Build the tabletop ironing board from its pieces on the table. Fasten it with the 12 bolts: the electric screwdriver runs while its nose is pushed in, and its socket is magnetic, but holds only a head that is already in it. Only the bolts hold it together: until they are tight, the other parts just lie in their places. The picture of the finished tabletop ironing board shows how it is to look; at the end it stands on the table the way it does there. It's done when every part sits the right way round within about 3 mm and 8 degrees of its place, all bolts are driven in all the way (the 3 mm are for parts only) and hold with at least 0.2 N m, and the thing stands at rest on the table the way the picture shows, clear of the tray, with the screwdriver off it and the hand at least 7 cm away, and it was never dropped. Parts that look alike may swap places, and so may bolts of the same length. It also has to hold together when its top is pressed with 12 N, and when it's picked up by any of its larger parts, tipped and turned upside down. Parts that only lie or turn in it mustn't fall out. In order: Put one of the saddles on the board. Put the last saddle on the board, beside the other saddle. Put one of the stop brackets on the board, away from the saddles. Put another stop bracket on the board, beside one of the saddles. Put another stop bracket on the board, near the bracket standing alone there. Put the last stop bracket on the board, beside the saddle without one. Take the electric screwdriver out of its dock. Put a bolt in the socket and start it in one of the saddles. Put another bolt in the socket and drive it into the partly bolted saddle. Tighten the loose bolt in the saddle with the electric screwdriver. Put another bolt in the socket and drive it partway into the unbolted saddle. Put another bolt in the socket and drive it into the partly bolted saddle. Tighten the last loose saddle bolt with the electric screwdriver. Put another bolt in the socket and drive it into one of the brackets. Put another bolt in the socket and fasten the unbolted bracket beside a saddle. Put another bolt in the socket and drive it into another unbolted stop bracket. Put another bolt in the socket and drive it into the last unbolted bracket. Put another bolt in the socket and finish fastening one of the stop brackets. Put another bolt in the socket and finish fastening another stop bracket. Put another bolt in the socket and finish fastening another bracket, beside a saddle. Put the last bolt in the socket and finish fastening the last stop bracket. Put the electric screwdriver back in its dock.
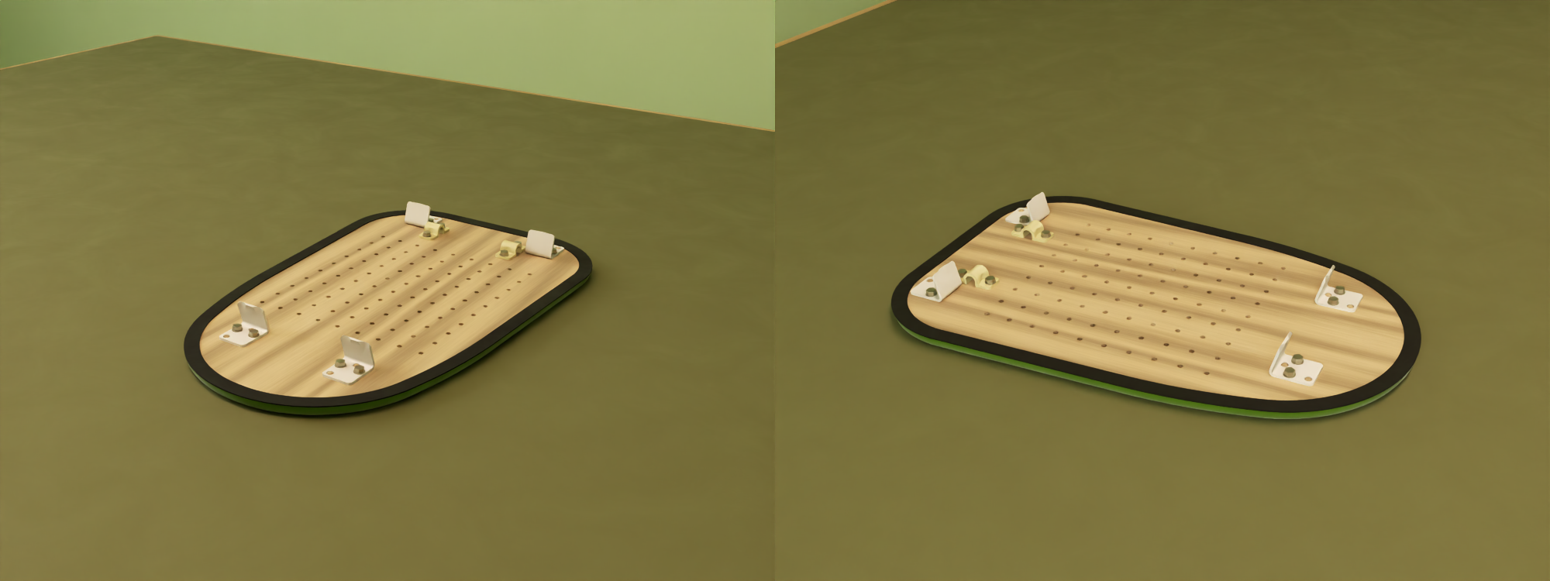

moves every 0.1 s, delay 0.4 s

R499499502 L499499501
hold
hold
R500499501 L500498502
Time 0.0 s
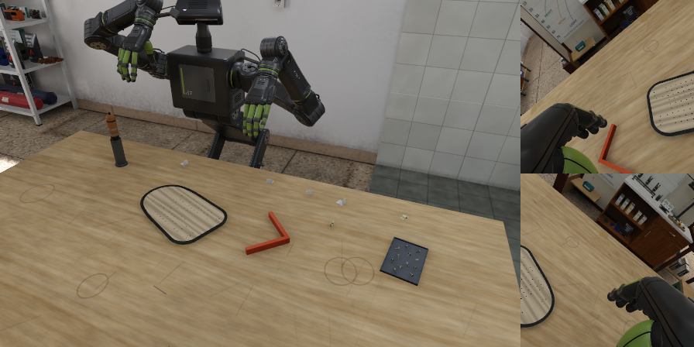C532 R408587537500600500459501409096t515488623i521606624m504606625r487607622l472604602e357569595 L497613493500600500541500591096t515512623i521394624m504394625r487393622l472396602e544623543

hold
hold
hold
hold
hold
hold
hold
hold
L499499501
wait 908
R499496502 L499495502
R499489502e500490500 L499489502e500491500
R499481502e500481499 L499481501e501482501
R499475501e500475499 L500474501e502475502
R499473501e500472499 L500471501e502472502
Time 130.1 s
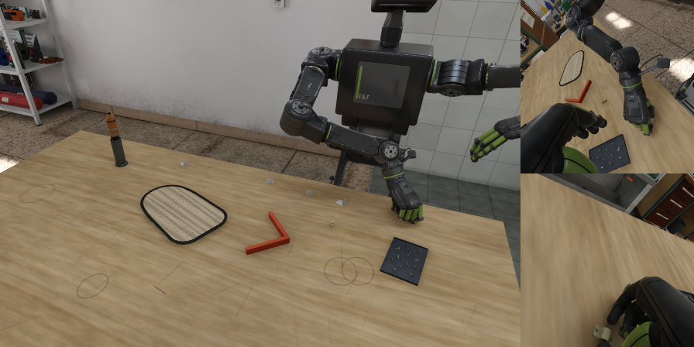C532 R612684465500600500549500413011t517528607i517565608m506543574r490540566l478539559e528613505 L648612437500600500592500460096t515512623i521394624m504394625r487393622l472396602e715573480

Rt500502500i500495500
Ri500495500
Rt500502500i500495500
Rt500500499i500498499
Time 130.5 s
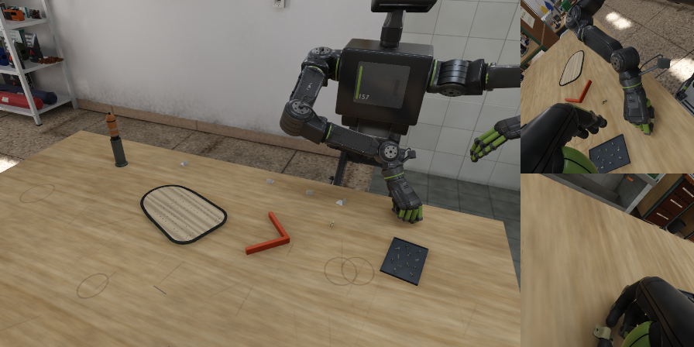C532 R612684465500600500549500413004t517533607i518561608m506543574r490540566l478539559e528613505 L648612437500600500592500460096t515512623i521394624m504394625r487393622l472396602e715573480

Rt501502498i501498498m500500497r500500497l500500498
Rl501500497
Rt501504498i501496498m500500497r500500497
Rm500500497r500500497l501501498
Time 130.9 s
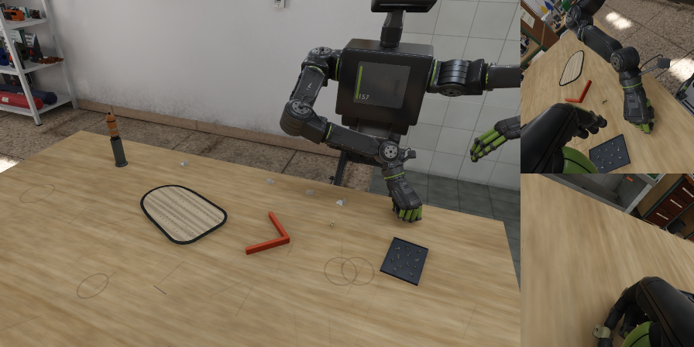C532 R612683465500600500549500413002t517533607i518557609m506543574r490540566l478539559e528613505 L648612437500600500592500460096t515512623i521394624m504394625r487393622l472396602e715573480

Rt500503499m500500497r500500497l500500498
Rm500500497r500500497l500500498
Rm500500497r500501498l500500498
Rr500501498l500501498
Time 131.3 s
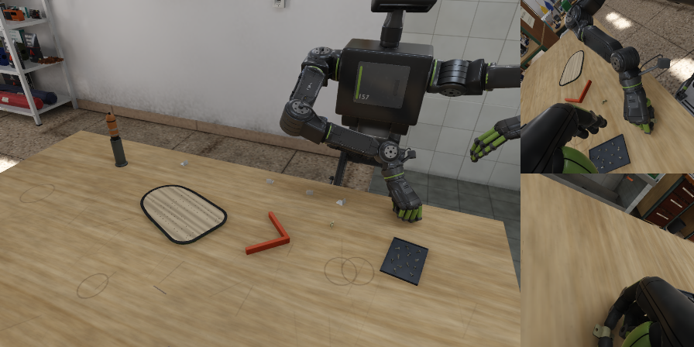C532 R612684465500600500549500413001t518534606i519557608m506543570r490540562l479540556e528613505 L648612437500600500592500460096t515512623i521394624m504394625r487393622l472396602e715573480

Rm500501498
Rr500501499
hold
hold
hold
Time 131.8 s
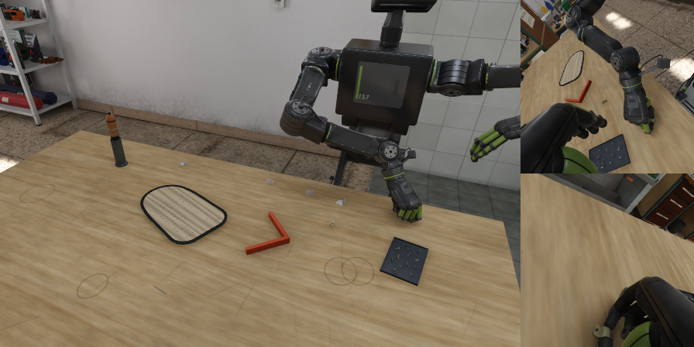C532 R612684465500600500549500413002t518534606i519557608m506544566r490541559l478541553e528613505 L648612437500600500592500460096t515512623i521394624m504394625r487393622l472396602e715573480

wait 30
R500498501
R500493501
R500485500
R498475500500501500500
R493468500500502500500
R477476500500505500500
R459489498500509500500
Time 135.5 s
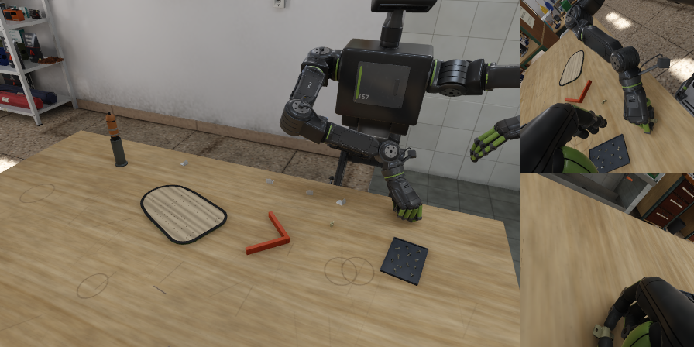C532 R612682465500600500549500413002t518534606i519557608m506544565r490542558l478541553e528612505 L648612437500600500592500460096t515512623i521394624m504394625r487393622l472396602e715573480

R449496495500512500500i501495498
R447498494500512500500
R448499494500511500500
R449500494500511500500
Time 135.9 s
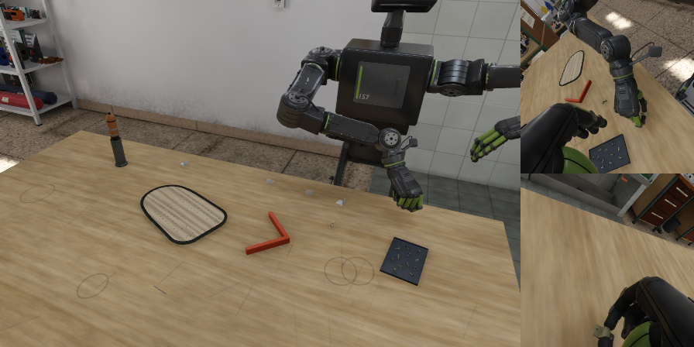C532 R606672465500600500544500410002t518534606i519557608m506544565r490542558l478541553e520605507 L648612437500600500592500460096t515512623i521394624m504394625r487393622l472396602e715573480

R450499496500512500500
R449499498500512500500
R449499499500512500500
R449499499500512501500
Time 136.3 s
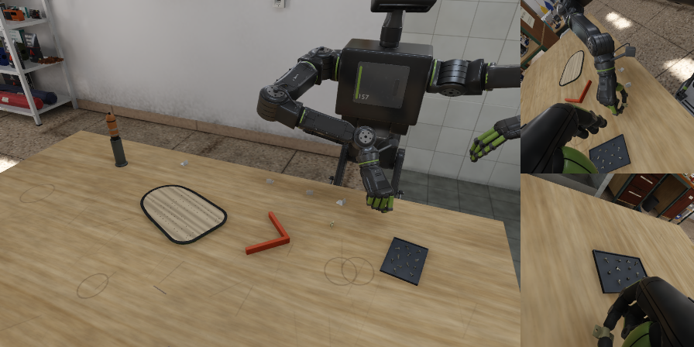C532 R583671462500600500527500404002t518534606i519557608m506544565r490542558l478541553e506604517 L647612437500600500592500460096t515512623i521394624m504394625r487393622l472396602e715573480

R449499497500512501500
R449499495500512500500
R449498495500512500500
R449497496500512500500
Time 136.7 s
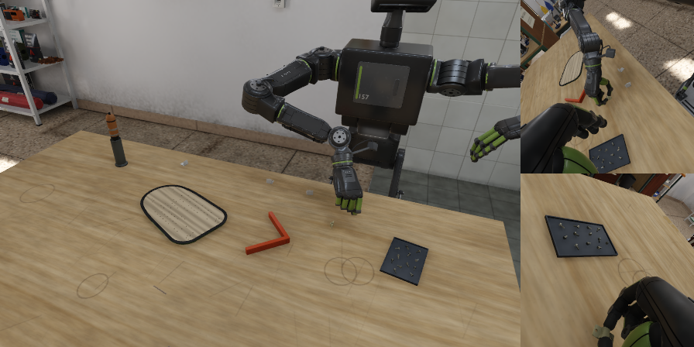C532 R561672462501600500510500400002t518534606i519557608m506544565r490542558l478541553e495602528 L648612437500600500592500460096t515512623i521394624m504394625r487393622l472396602e716573481

R449498496500512500500
R449499496500511500500
R449499497500511501500
R449498497500512501500e493493513
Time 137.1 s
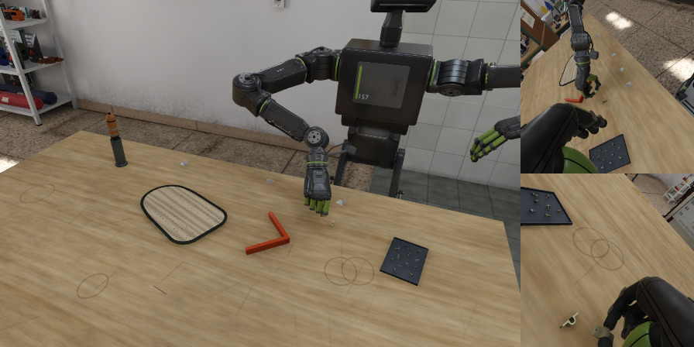C532 R539671460500600500492500400002t518534606i519557608m506544565r490542558l478541553e488600538 L648612437500600500592500460096t515512623i521394624m504394625r487393622l472396602e716573481

R449497496500512500500
R449497494500512500500
R449498494499512500500
R450499495500512500500t500502499
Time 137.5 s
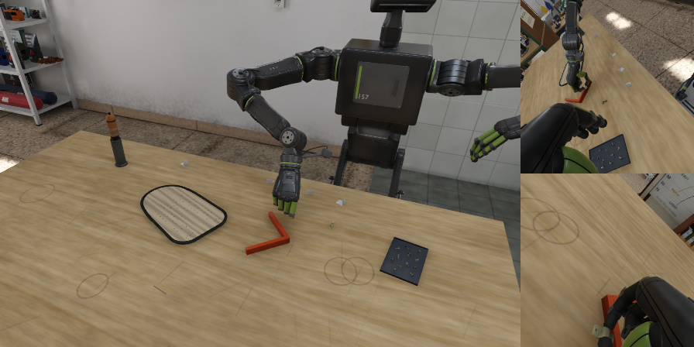C532 R517671459500600500475500403002t518534606i519557608m506544565r490542558l478541553e484599546 L648612437500600500592500460096t515512623i521394624m504394625r487393622l472396602e716573481

R450500495500512500500
R450499495499512501500
R449500496500512501500
R447499496500512501500
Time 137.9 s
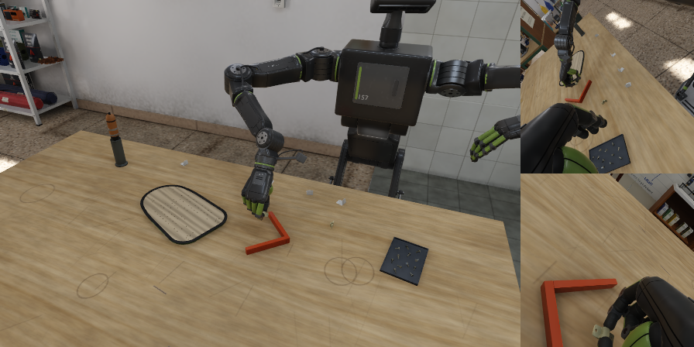C532 R495671457500600500458500409002t518534606i519557608m506544565r490542558l478541553e483598549 L648612437500600500592500460096t515512623i521394624m504394625r487393622l472396602e715573481

R448500495500511500500
R451501496499511500500
R454504495499511501500
R458508494500510501500
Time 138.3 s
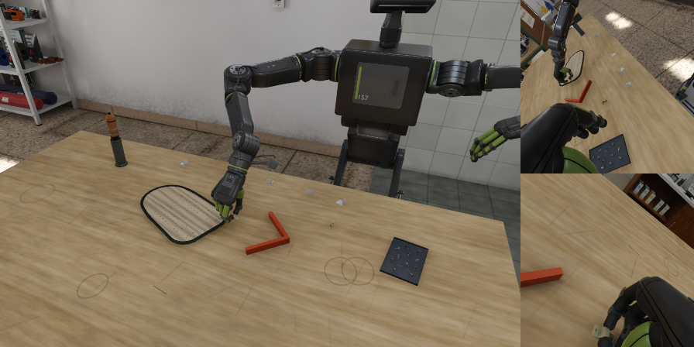C532 R473671455500600501442501418002t518534606i519557608m506544565r490542558l478541553e483599548 L647612437500600500592500460096t515512623i521394624m504394625r487393622l472396602e715573481

R474513495500507501500
R490516498
R499511500
hold
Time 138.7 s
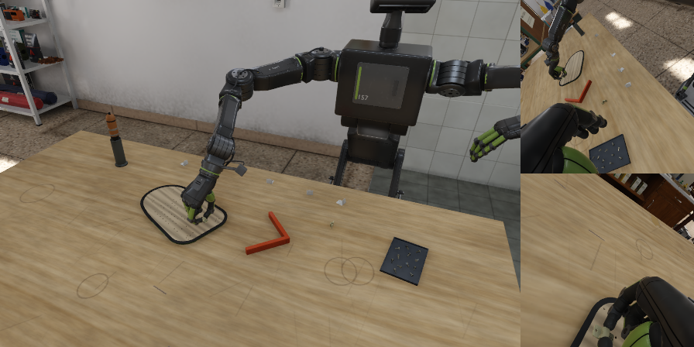C532 R452672453500600500430500429002t518534606i519557608m506544565r490542558l478541553e487602541 L647612437500600500592500460096t515512623i521394624m504394625r487393622l472396602e716573481

R501500501
Ri500496497
hold
R500499501
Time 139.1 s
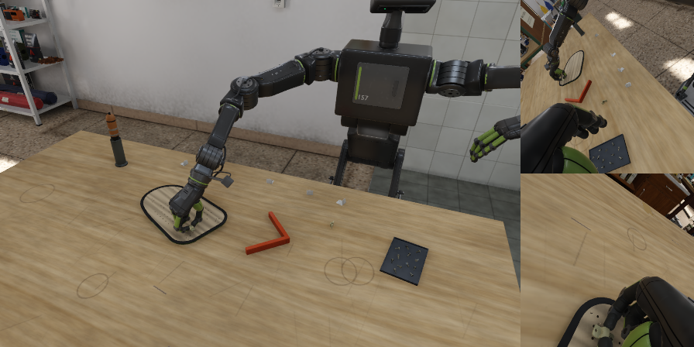C532 R447678452500600500427500432002t518534606i519557608m506544565r490542558l478541553e489605538 L647612437500600500592500460096t515512623i521394624m504394625r487393622l472396602e716574481

hold
hold
hold
hold
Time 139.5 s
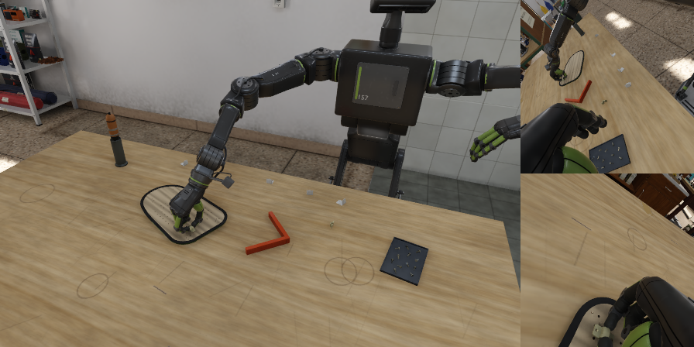C532 R447678452500600500427500432002t518534606i518557608m506544565r490542558l478541553e489605538 L647612437500600500592500460096t515512623i521394624m504394625r487393622l472396602e716574481

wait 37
R499502504498500500500
R499505507495499499500
R499506506495499499500
R499504503t499503499
R500503501
R501502501
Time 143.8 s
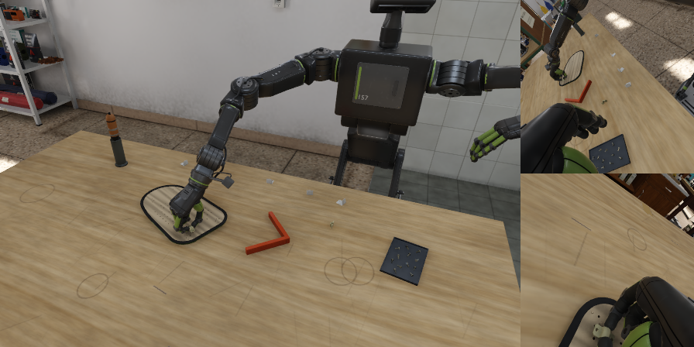C532 R447679453500600498427499432002t518534606i518557608m506544565r490542558l478541553e488606540 L648612437500600500592500460096t515512623i521394624m504394625r487393622l472396602e716574481

hold
hold
Ri501496499
hold
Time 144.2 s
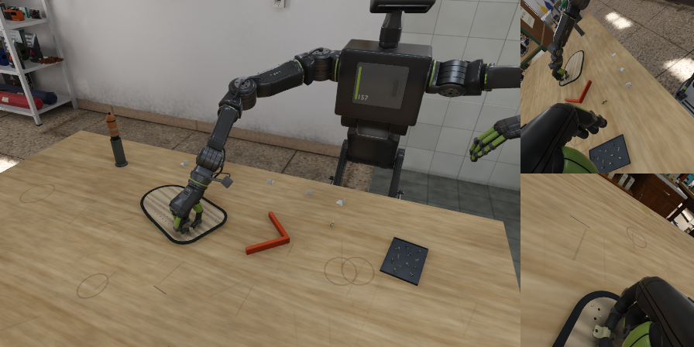C532 R447681454500600495427497431002t517534607i519557607m506544565r490542558l478541553e487607541 L647612437500600500592500460096t515512623i521394624m504394625r487393622l472396602e716573481

Rt501503498
hold
hold
hold
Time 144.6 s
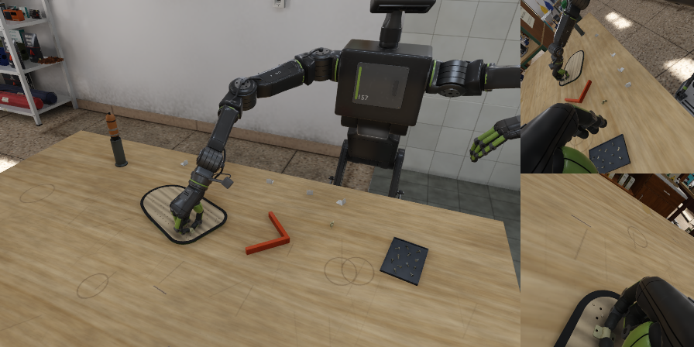C532 R447681454500600495427497431001t517534607i519556608m506544565r490542558l478541553e487607541 L647612437500600500592500460096t515512623i521394624m504394625r487393622l472396602e716573481

Rt500502499
hold
hold
hold
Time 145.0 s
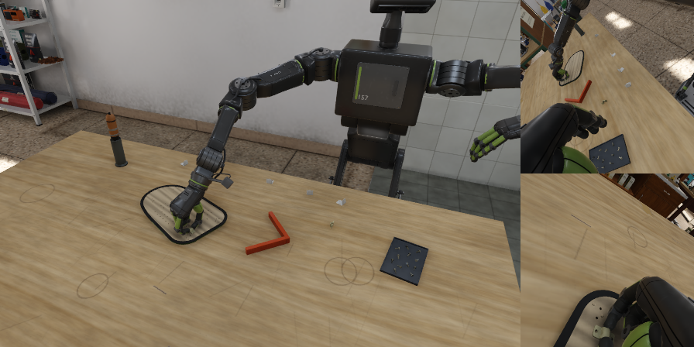C532 R447681454500600495427497431001t517534606i519557608m506544565r490542558l478541553e487607541 L647612437500600500592500460096t515512623i521394624m504394625r487393622l472396602e716573481

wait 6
Rt501502499
hold
hold
hold
hold
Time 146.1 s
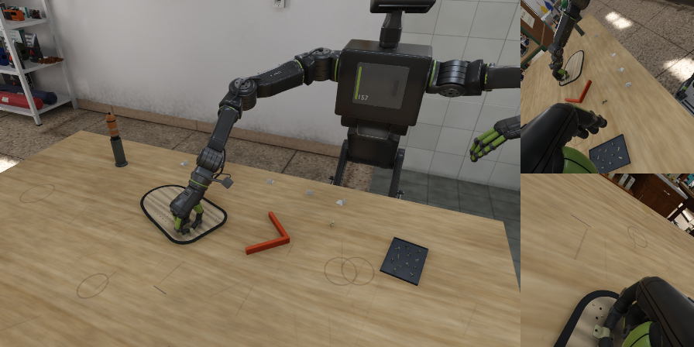C532 R447681454500600495427497431001t517534606i519557608m506544565r490542558l478541553e487607541 L647612437500600500592500460096t515512623i521394624m504394625r487393622l472396602e716573481

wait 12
Ri500496497
hold
hold
Ri501496498
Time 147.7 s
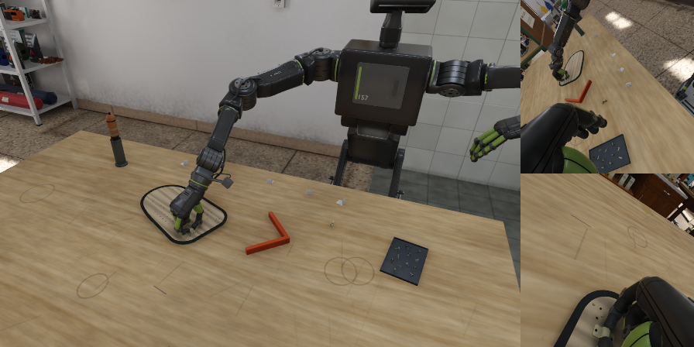C532 R447681454500600495427497431001t518534606i519556608m506544565r490542558l478541553e487607541 L647612437500600500592500460096t515512623i521394624m504394625r487393622l472396602e716573481

hold
hold
hold
hold
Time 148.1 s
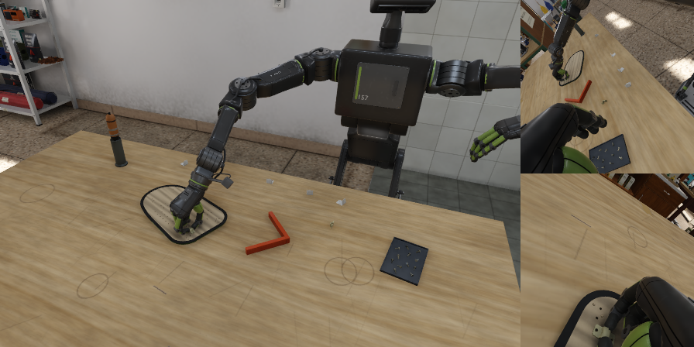C532 R447681454500600495427497431001t518534606i519556607m506544565r490542558l478541553e487607541 L647612437500600500592500460096t515512623i521394624m504394625r487393622l472396602e716573481

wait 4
Ri500497499
Rt500501500i500499500
Rt500499500i500501500
Rt500497501i500503500
Rt500495501i500505500
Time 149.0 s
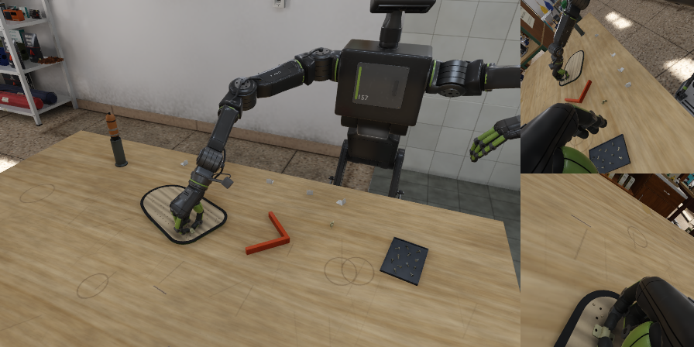C532 R447681454500600495427497431001t518534606i519556608m506544565r490542558l478541553e487607541 L647612437500600500592500460096t515512623i521394624m504394625r487393622l472396602e716573481

Rt500495501i499506500m500499503r500499503l500499502
Rt499499499m500500506r500499505l500499504
Rm500500506r500499506l500499505
Rm500500505l500499504
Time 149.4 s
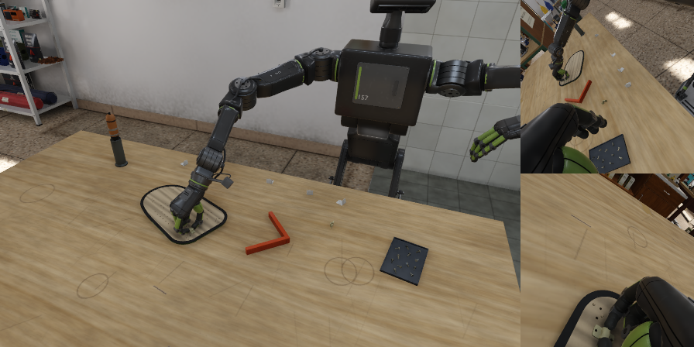C532 R447681454500600495427497431005t518532607i519559608m506544565r490542558l479541553e487607541 L647612437500600500592500460096t515512623i521394624m504394625r487393622l472396602e716573481

Rm500500502r500500503
Rm500500502
Rl500500501
hold
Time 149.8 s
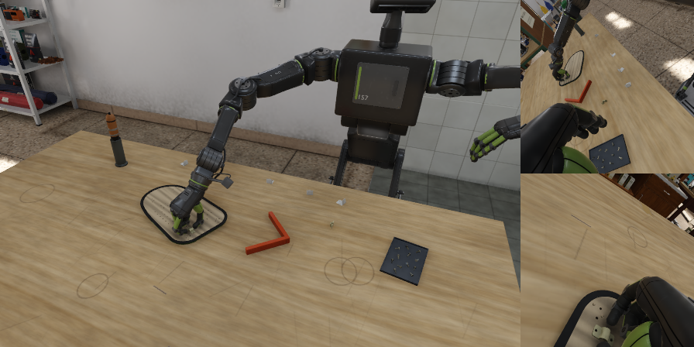C532 R447681454500600495427497431009t517529607i518564608m506544571r490540564l479539557e487607541 L647612437500600500592500460096t515512623i521394624m504394625r487393622l472396602e716573481

Rm500500501
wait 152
R501498501
R501495501
R501492501
R501491501
R501486501
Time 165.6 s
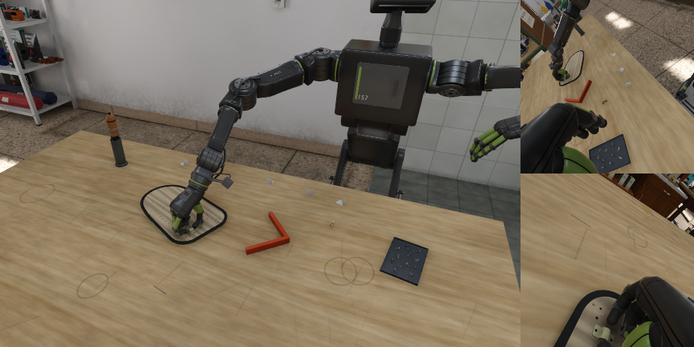C532 R447681454500600495427497431009t517530606i518564608m506543574r490540566l479539560e487607541 L647612437500600500592500460096t515512623i521394624m504394625r487393622l472396602e716573481

R501478501
R510476501501503497500
R528482501502507492500
R542491500502511488500t500499500i500501500
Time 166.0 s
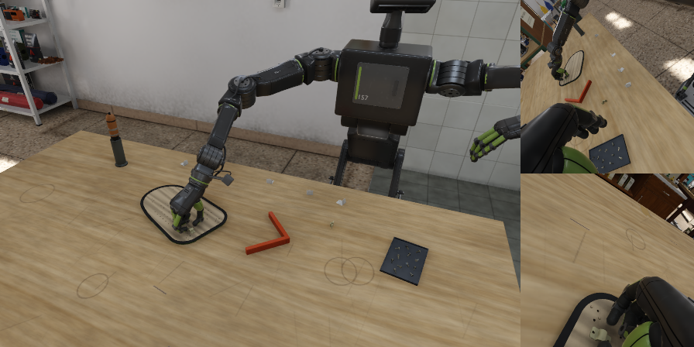C532 R447678454500600495427497432009t517530606i518564608m506543574r490540566l479539560e486605542 L647612437500600500592500460096t515512623i521394624m504394625r487393622l472396602e716573481

R546497500503513487500
R548501500504513487500
R549502500504513488500
R550501500505514490500t500499500i500501500
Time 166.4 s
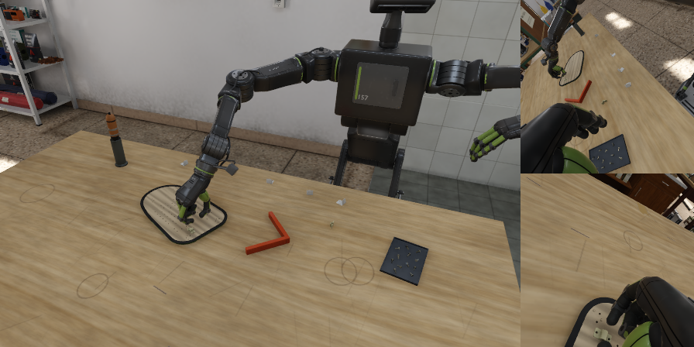C532 R458670453510599496421505439009t517530606i518564608m506543574r490540566l479539560e485600544 L647612437500600500592500460096t515512623i521394624m504394625r487393622l472396602e716573481

R550500501506515492500
R551498501506515493500t500499500
R550497502506515495500
R550498503507515497500
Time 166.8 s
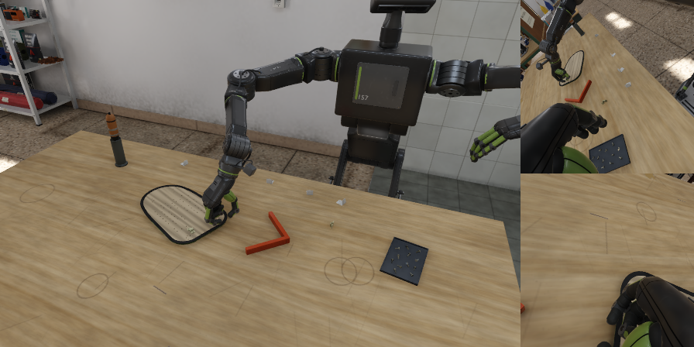C532 R479671453526596497413523457011t517529606i518565608m506544574r490540566l479539560e487600540 L647612437500600500592500460096t515512623i521394624m504394625r487393622l472396602e715573481

R551501504507516499500e519498474
R551502505507516501500
R551500505506516503500
R551500506506516506500
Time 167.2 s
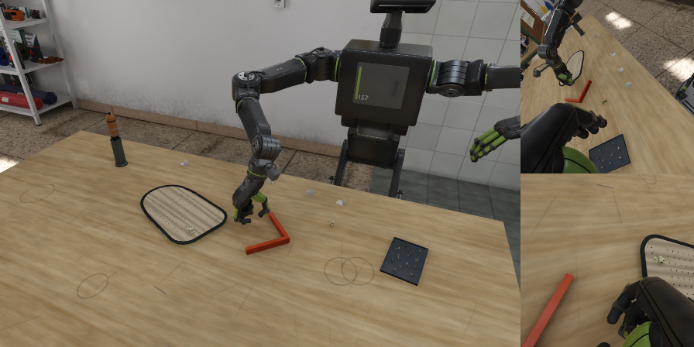C532 R501671452533594499407532480012t517528606i518566608m506544574r490540566l479539560e492600532 L648612437500600500592500460096t515512623i521394624m504394625r487393622l472396602e715573481

R551498508505516508500
R551497509504516510500
R552498510503516512500
R552500510502515513500
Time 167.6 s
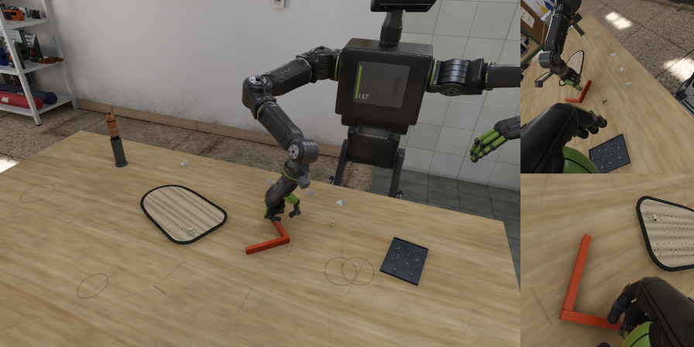C532 R524671454528596500404528506012t517528606i518566608m506544574r490540566l479539560e502599520 L648612437500600500592500460096t515512623i521394624m504394625r487393622l472396602e716573481

R550503510501514514500e553503474
R539507508500511512500
R520513504500506507500
R505514501
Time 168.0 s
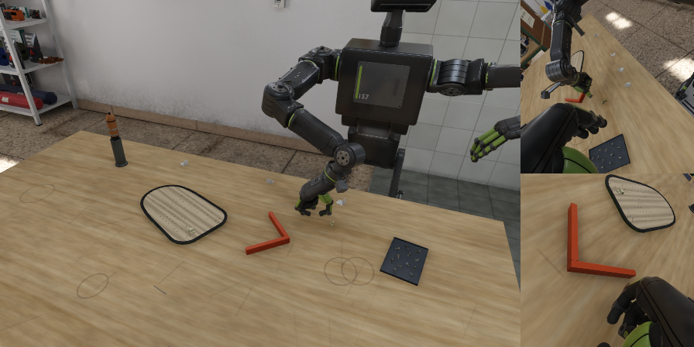C532 R546671457511599500405511529012t517528606i518566608m506544574r490540566l479539560e519602507 L648612437500600500592500460096t515512623i521394624m504394625r487393622l472396602e716573481

R499508501
R499501501
hold
hold
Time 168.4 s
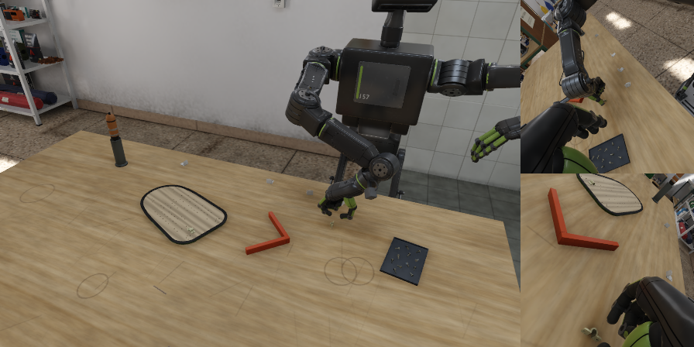C532 R556676458500600501408499539012t517528606i518566608m506544574r490540566l479539560e532604501 L648612437500600500592500460096t515512623i521394624m504394625r487393622l472396602e715573480

hold
hold
hold
hold
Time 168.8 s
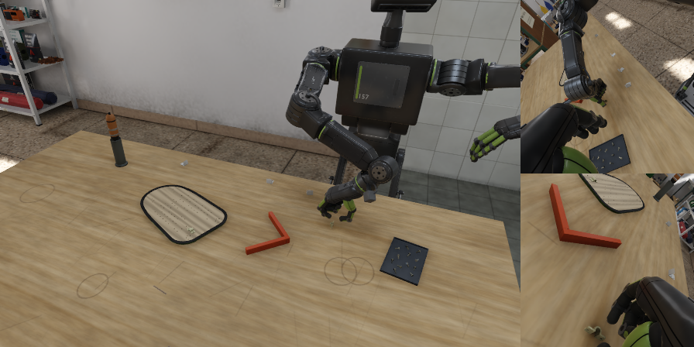C532 R556677458500600501408500539012t517528606i518566608m506544574r490540566l479539560e533605501 L648612437500600500592500460096t515512623i521394624m504394625r487393622l472396602e716573481

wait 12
R499502501
R498507500e501508501
R498509500
R499509500e502512502
R500507500
R500507501e502511502
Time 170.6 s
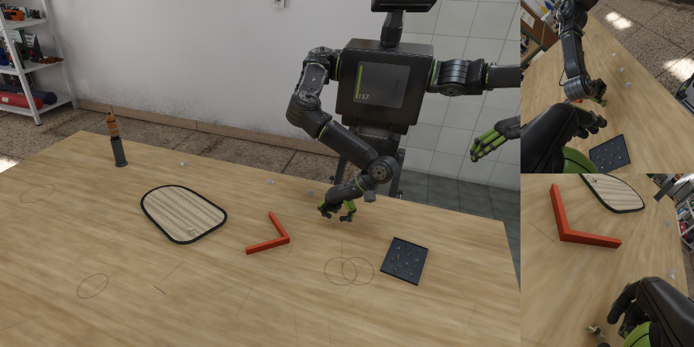C532 R556677458500600501408500539012t517528606i518566608m506544574r490540566l479539560e533606502 L648612437500600500592500460096t515512623i521394624m504394625r487393622l472396602e715573481

R499504501
R499501502
R501498501
R502498501e503505501
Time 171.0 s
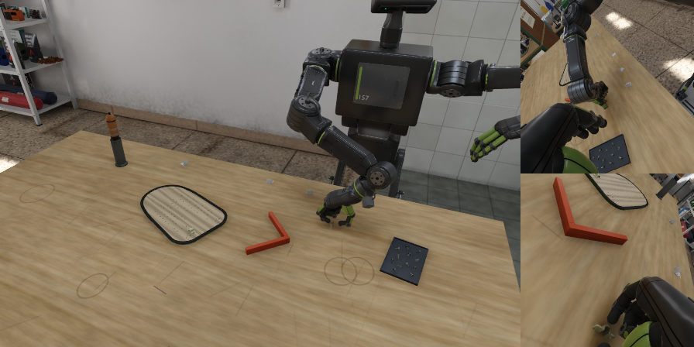C532 R556682458500600501408500539012t517528606i518566608m506544574r490540566l479539560e533611502 L648612437500600500592500460096t515512623i521394624m504394625r487393622l472396602e715574481

R503497500
R503498500
R503498499
R503498499
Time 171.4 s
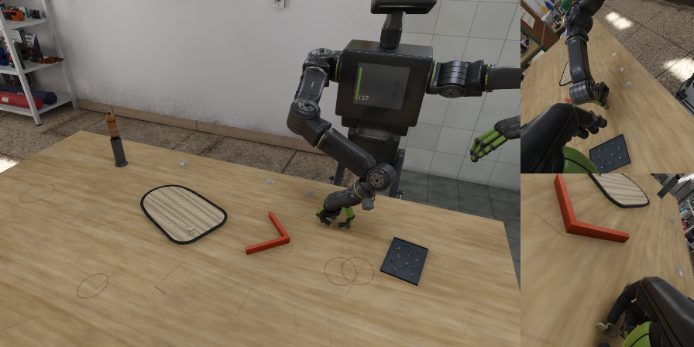C532 R556682458500600501408500539012t517528606i518566608m506544574r490540566l479539560e533612503 L648612437500600500592500460096t515512623i521394624m504394625r487393622l472396602e715573481

R502498500
hold
R500497501
R500495501
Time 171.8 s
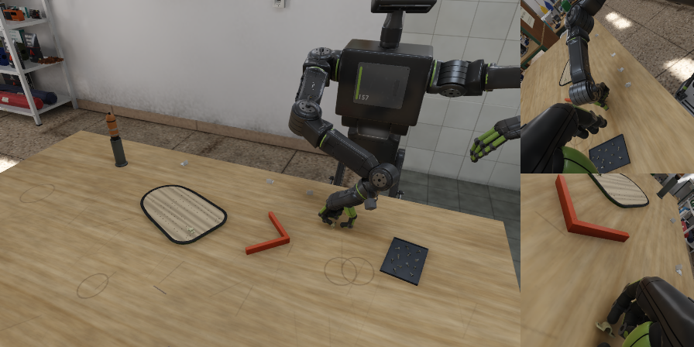C532 R557682457500600501408500539012t517528606i518566608m506544574r490540566l479539560e535612502 L648612437500600500592500460096t515512623i521394624m504394625r487393622l472396602e715573481

R500495501
hold
R499498501
hold
